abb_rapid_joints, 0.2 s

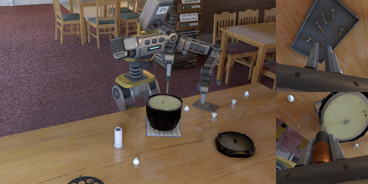R joints 119 37 -95 105 116 -96 25, 390 -126 305, 0 0 -100, 69 -73 0, 31. L joints 74 46 -89 108 76 -83 102, 411 178 41, 0 0 -100, 63 -78 0, 14. Torso joints 358. Base. Camera 1605 -1303 991, -71 56 -44, 61 79 2
T_ROB_R: MoveAbsJ [119.3,36.9,-94.9,105.0,116.2,-96.3,25.3], vmax, fine, tool0;
T_ROB_R: g_MoveTo 30.5;
T_ROB_L: MoveAbsJ [73.7,46.0,-89.4,107.8,75.7,-82.8,101.5], vmax, fine, tool0;
T_ROB_L: g_MoveTo 14.3;
Set_torso [358.1];
Set_base [0.0,0.0,0.0];

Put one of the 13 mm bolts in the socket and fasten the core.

T_ROB_R: MoveAbsJ [117.1,37.2,-93.0,105.5,114.7,-97.1,26.0], vmax, fine, tool0;
T_ROB_R: g_MoveTo 0.0;
